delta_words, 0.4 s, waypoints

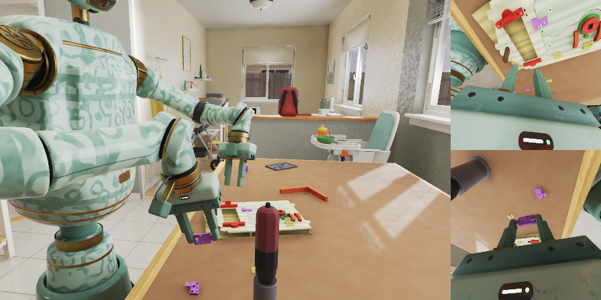R -44 277 528, 23 94 25, -97 20 14, 40. L 26 279 862, -11 93 -34, 86 -8 -50, 33. Base. Camera 410, 0 20 98, 100 0 0

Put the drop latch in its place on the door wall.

R right 36 up 24 away 101 tipaway 27 cw 5 tipright 9 close 10 L right 12 up 20 near 39 tipnear 9 ccw 35 tipleft 23 B500500500
